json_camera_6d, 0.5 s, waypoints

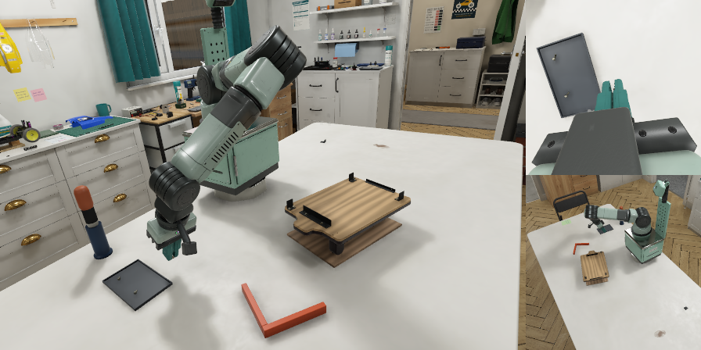R -219 182 757, -23 72 65, 71 -34 62, 6. Camera 517, -8 -91 -41
{"arm": {"position": [-0.219, 0.182, 0.757], "rotation": [-0.670, -0.601, 0.435, 0.707, -0.338, 0.622], "gripper": 0.006}}

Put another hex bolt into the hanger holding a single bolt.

{"arm": {"position": [-0.121, 0.126, 0.764], "rotation": [-0.916, -0.401, 0.029, 0.211, -0.418, 0.883], "gripper": 0.000}}
